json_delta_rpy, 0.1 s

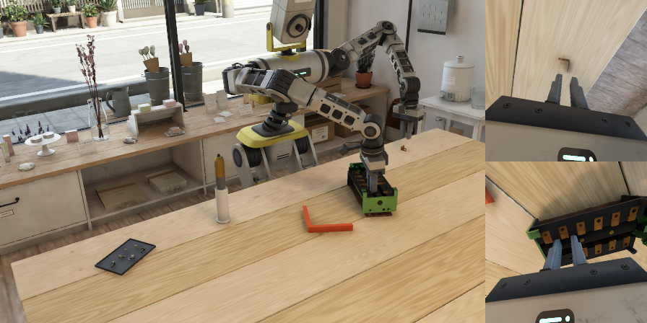R 542 -15 80, -6 13 -99, -89 44 11, 19. L 239 445 57, 0 0 -100, -98 -22 0, 17. Base. Camera 1535 -977 760, -82 42 -40, 48 88 -5

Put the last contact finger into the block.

{"right": {"position": {"x": -0.3, "y": -0.3, "z": 6.0}}}
